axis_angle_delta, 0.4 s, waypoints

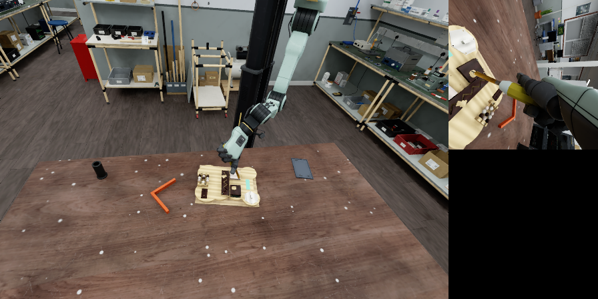R 69 -676 952, -66 -23 -71, 42 -90 -10, 0, tips 80 114 95, 28 41 85, 7 38 70, -16 37 60. Base. Camera 407 -1215 1592, -37 64 -68, 82 57 9

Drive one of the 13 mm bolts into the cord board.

position: -5.4 -7.3 1.7; rotation: -0.49 0.84 0.23 16.7; thumb: -0.2 0.0 0.1; index: 0.0 0.0 -0.3; middle: 0.0 0.4 -0.1; ring: 0.0 0.5 -0.2
base: 0.0 0.0 0.0
